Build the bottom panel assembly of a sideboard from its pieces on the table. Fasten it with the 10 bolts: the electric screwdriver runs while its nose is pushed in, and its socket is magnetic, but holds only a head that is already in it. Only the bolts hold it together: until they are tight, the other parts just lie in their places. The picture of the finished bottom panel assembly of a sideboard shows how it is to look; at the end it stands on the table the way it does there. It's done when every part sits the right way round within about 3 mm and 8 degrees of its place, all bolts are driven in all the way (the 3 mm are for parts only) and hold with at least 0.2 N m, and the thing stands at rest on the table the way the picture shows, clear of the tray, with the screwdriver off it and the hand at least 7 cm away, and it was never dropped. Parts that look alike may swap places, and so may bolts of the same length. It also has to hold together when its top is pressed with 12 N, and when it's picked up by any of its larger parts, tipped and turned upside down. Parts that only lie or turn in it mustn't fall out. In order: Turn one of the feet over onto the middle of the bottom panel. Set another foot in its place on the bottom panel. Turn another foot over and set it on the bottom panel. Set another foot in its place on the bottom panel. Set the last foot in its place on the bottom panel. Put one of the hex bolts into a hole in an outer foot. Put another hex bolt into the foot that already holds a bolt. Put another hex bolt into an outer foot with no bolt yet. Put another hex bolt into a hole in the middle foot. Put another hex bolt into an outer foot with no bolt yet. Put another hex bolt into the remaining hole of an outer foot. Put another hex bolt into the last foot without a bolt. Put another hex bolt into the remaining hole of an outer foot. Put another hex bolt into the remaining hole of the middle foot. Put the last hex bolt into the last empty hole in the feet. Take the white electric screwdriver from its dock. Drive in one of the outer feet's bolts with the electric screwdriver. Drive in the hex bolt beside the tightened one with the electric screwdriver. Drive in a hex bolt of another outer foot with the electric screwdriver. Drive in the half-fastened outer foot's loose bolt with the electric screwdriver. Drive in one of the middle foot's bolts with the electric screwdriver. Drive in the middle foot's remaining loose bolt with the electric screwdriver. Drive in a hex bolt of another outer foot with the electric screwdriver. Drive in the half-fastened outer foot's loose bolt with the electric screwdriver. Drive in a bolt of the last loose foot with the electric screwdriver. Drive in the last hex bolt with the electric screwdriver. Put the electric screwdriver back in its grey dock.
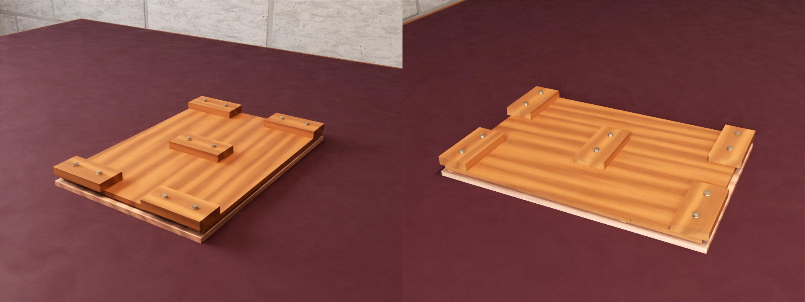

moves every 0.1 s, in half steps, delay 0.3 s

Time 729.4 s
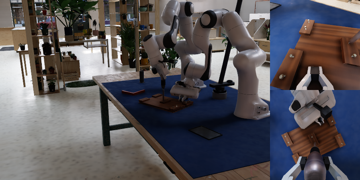C515 R548609714535593512532500405034e585499795 L576650714454558433417500556000e627515698

hold
hold
hold
hold
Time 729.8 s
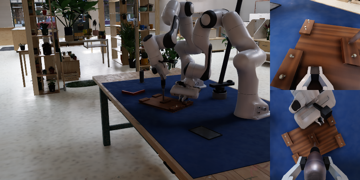C515 R548609714535593512532500405034e585499795 L576650714454558433417500556000e627515698

hold
hold
hold
hold
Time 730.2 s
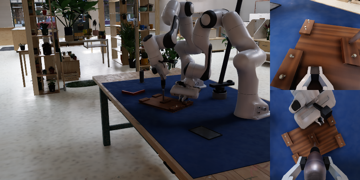C515 R548609714535593512532500405034e585499795 L576650714454558433417500556000e627515698

hold
hold
R499506502
hold
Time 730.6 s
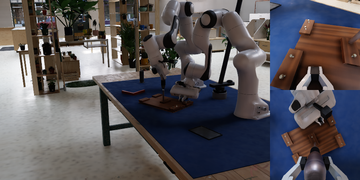C515 R548609714535593512532500405034e585499795 L576650714454558433417500556000e627515698

hold
hold
hold
R502506501
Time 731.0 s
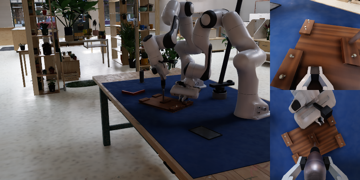C515 R548609714535593512532500405034e585499795 L576650714454558433417500556000e627515698

hold
hold
R500504500
hold
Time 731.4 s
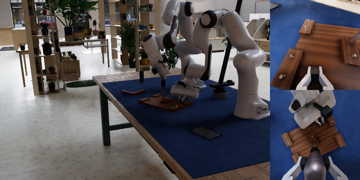C515 R548609714535593512532500405034e585499795 L576650714454558433417500556000e627515698

R500506500
hold
hold
hold
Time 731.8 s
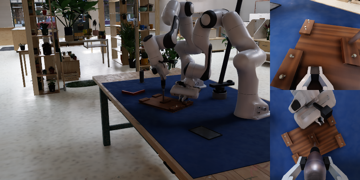C515 R548609714535593512532500405034e585499795 L576650714454558433417500556000e627515698

hold
hold
hold
hold
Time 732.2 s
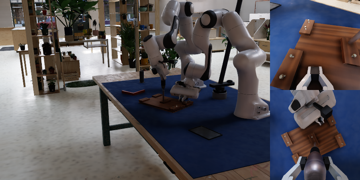C515 R548609714535593512532500405034e584499795 L576650714454558433417500556000e627515698

R500506500
hold
hold
hold
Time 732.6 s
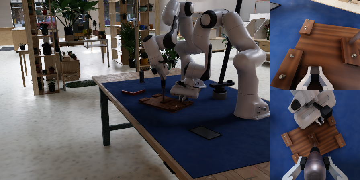C515 R548609714535593512532500405034e584499795 L576650714454558433417500556000e627515698

hold
hold
hold
hold
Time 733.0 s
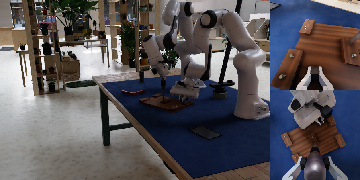C515 R548609714535593512532500405034e584500795 L576650714454558433417500556000e627515698

R499506502
hold
hold
hold
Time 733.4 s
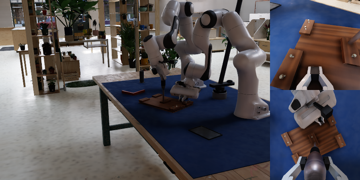C515 R548609714535593512533500406034e584500795 L576650714454558433417500556000e627515698

hold
hold
hold
hold
R502506501
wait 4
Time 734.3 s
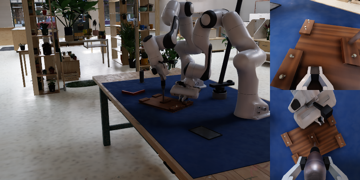C515 R548610714535593512532500405034e584500795 L576650714454558433417500556000e627515698

hold
R500506500
hold
hold
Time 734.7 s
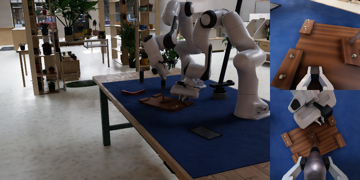C515 R548610714535593512532500405034e584499795 L576650714454558433417500556000e627515698

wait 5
R501508503
hold
hold
R500506500
hold
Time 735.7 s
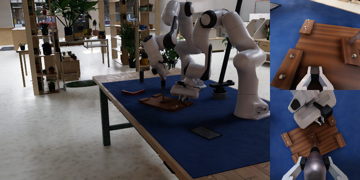C515 R548610714535593512532500405034e584500795 L576650714454558433417500556000e627515698

hold
hold
R502508501
hold
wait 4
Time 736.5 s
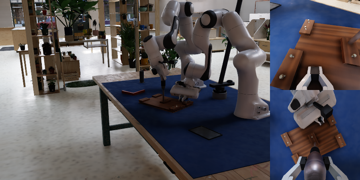C515 R548610714535593512532500405034e584500795 L576650714454558433417500556000e627515698

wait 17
R499506502
R500502500
R500498500
R502494501
R502488501
R501480503
R501470503
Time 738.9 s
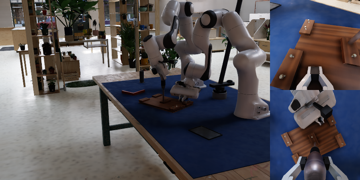C515 R548609714535593512532500405034e584500795 L576650714454558433417500556000e627515698

R508470509
R516472516
R523476520
R524482522
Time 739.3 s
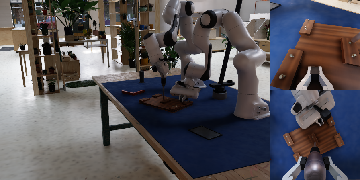C515 R548605715535593512532500405034e586498797 L576650714454558433417500556000e627515698

R522490522
R517496518
R511498512
hold
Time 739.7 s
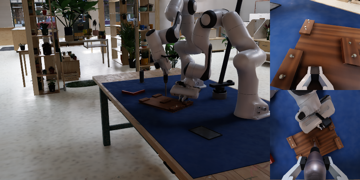C515 R553601719535593511532500405034e591495802 L576650714454558433417500556000e627515698

hold
hold
hold
hold
hold
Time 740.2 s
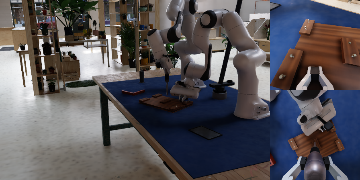C515 R555601721535593512532500405034e593494804 L576650714454558433417500556000e627515698

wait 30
R500500500
R500504500
R500512500
R501520498
R501522498
R500520500
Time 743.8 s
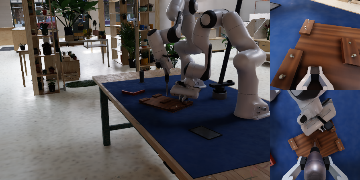C515 R555601721535593512532500405034e593494804 L576650714454558433417500556000e627515698

R500514500
R500510500
R500506500
R500504500
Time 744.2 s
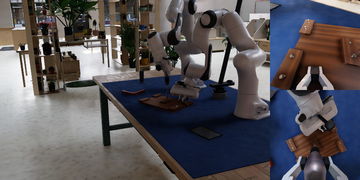C515 R555606721535593512532500405034e591495802 L576650714454558433417500556000e627515698

R500504500
R500502500
R500504500
hold
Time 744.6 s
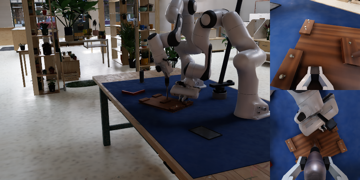C515 R555607721535593512532500405034e591496801 L576650714454558433417500556000e627515698

R500506500
hold
R500506500
R500508500
hold
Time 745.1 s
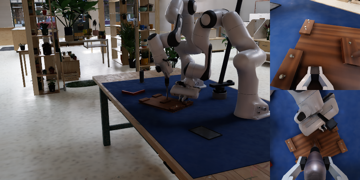C515 R555608721535593512532500405034e591496801 L576650714454558433417500556000e627515698

R500508500
R501508503
hold
R500508500
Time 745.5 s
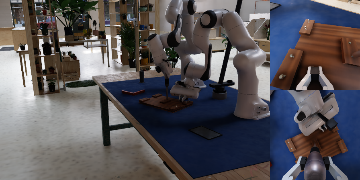C515 R555608721535593512532500405034e590496801 L576650714454558433417500556000e627515698

R500508500
hold
hold
R502508501
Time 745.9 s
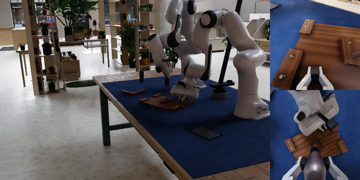C515 R555608721535593512532500405034e590496801 L576650714454558433417500556000e627515698

hold
hold
hold
hold
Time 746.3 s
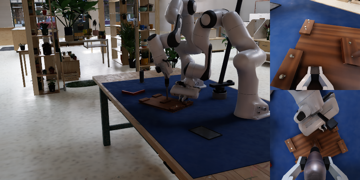C515 R555608721535593512532500405034e590496801 L576650714454558433417500556000e627515698

hold
R500508500
hold
hold
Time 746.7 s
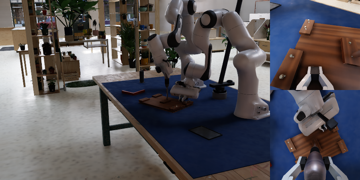C515 R555608721535593512532500405034e590496800 L576650714454558433417500556000e627515698

hold
hold
hold
hold
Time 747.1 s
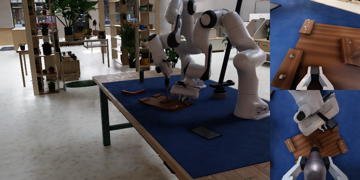C515 R555609721535593512532500405034e590496800 L576650714454558433417500556000e627515698

hold
hold
hold
hold
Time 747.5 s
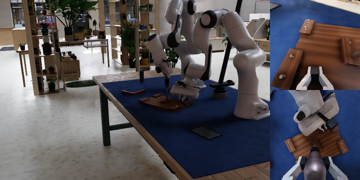C515 R555609721535593512532500405034e590496800 L576650714454558433417500556000e627515698

hold
hold
hold
hold
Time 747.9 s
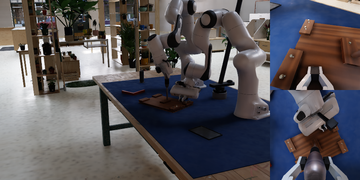C515 R555609721535593512532500405034e590496800 L576650714454558433417500556000e627515698

hold
hold
hold
R501506503
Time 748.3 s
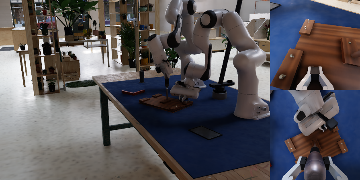C515 R555609721535593512532500405034e590496800 L576650714454558433417500556000e627515698

hold
hold
R500506500
R500508500
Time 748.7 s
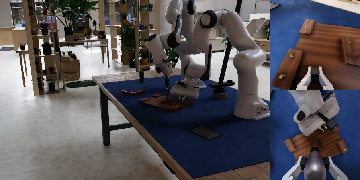C515 R555609721535593512532500405034e590496800 L576650714454558433417500556000e627515698

hold
hold
hold
hold
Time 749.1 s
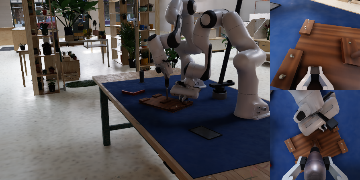C515 R555609721535593512532500405034e590496800 L576650714454558433417500556000e627515698

hold
hold
hold
hold
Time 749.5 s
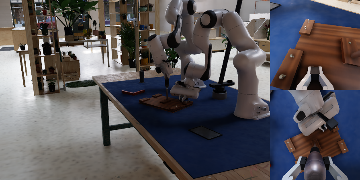C515 R555609721535593512532500405034e590496800 L576650714454558433417500556000e627515698

hold
hold
hold
hold
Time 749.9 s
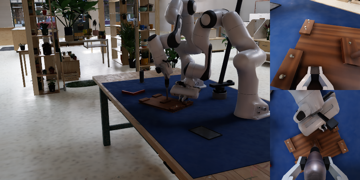C515 R555609721535593512532500405034e590496800 L576650714454558433417500556000e627515698

R500506500
hold
hold
R502506501
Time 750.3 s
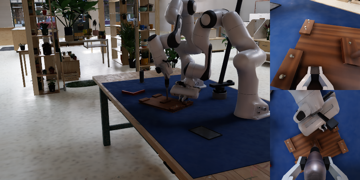C515 R555609721535593512532500405034e590496800 L576650714454558433417500556000e627515698

hold
hold
R499506502
hold
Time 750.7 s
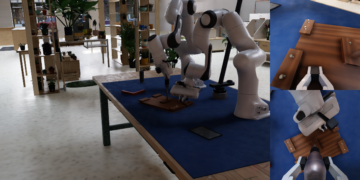C515 R555609721535593512532500405034e590496800 L576650714454558433417500556000e627515698

hold
R502506501
hold
hold
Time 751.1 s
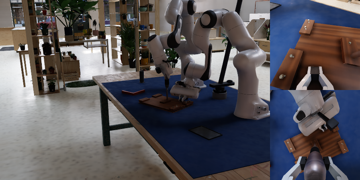C515 R555609721535593512532500405034e590496800 L576650714454558433417500556000e627515698

R500506500
hold
hold
hold
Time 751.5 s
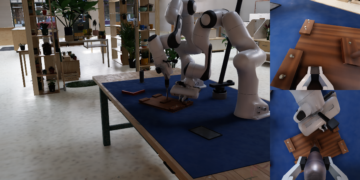C515 R555610721535593512533500406034e590496800 L576650714454558433417500556000e627515698

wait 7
R499508502
hold
hold
R502506501
hold
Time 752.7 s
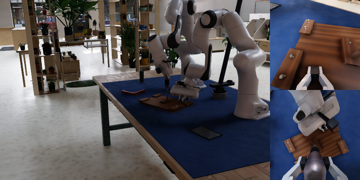C515 R555610721535593512532500405034e590496800 L576650714454558433417500556000e627515698

hold
hold
hold
hold
R500508500
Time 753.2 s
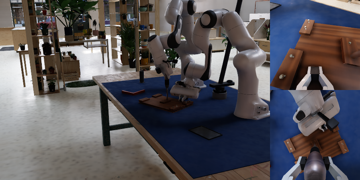C515 R555610721535593512532500405034e590496800 L576650714454558433417500556000e627515698

hold
hold
hold
hold
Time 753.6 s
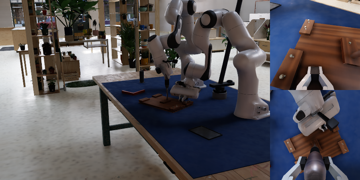C515 R555610721535593512532500405034e590496800 L576650714454558433417500556000e627515698

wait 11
R502506501
R502504501
R502498501
R501492503
R500488500
R499484497
R492478491
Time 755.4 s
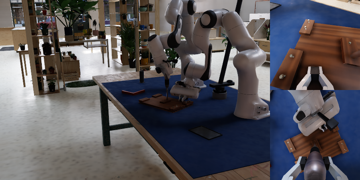C515 R555609721535593512532500405034e590496800 L576650714454558433417500556000e627515698

R484480484
R476488478
R471496474
R474502477
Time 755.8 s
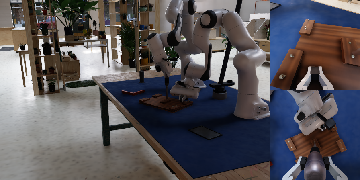C515 R554606720535593512532500405034e591496801 L576650714454558433417500556000e627515698

R482506484
R490510491
R495510496
R498510499
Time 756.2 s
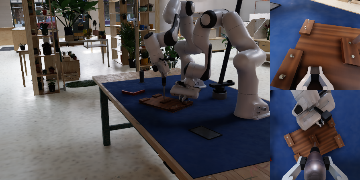C515 R549606715535593512532500405034e587498798 L576650714454558433417500556000e627515698

R500510500
R500508500
R500504500
R500506500
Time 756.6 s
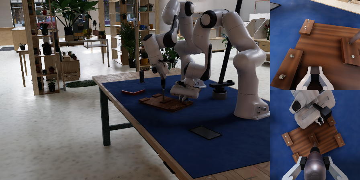C515 R548608714535593512532500405034e585499796 L576650714454558433417500556000e627515698

hold
R502508501
R502508501
hold
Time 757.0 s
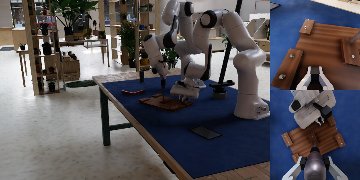C515 R548609714535593512532500405034e585499795 L576650714454558433417500556000e627515698

R500508500
R500510500
R500510500
hold
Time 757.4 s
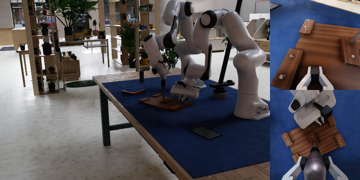C515 R548609714535593512532500405034e584499795 L576650714454558433417500556000e627515698

hold
hold
hold
hold
